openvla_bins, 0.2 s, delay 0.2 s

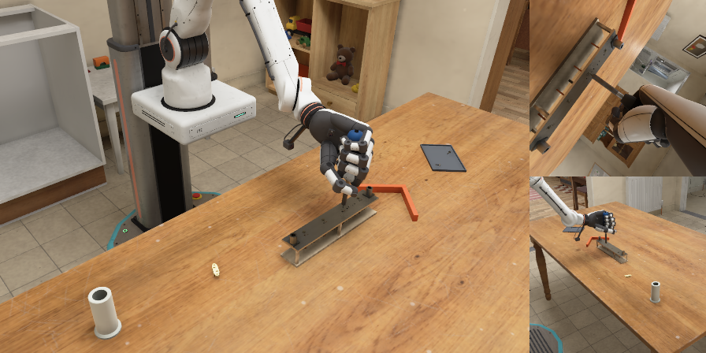R 167 23 976, -12 69 -71, 98 22 4, 0, tips 49 92 145, 29 60 90, 8 55 91, -14 51 85, -31 48 81. Base. Camera 717, 1 -84 -55

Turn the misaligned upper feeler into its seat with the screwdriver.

127 127 128 128 128 128 0 128 128 128 128 128 128 128 128 128 128 128 128 128 128 128 128 128 128
